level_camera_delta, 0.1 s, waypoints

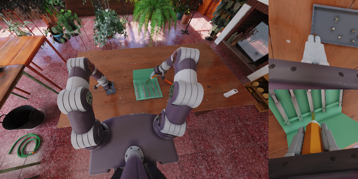R 185 674 534, -36 92 15, -93 -34 -14, 35. L -225 764 430, 22 97 -1, -26 7 96, 2. Base. Camera 1581, 0 87 50, 100 0 0

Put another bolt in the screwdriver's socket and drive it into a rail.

R500500501500500500490 L509499491491459498498 B500500500
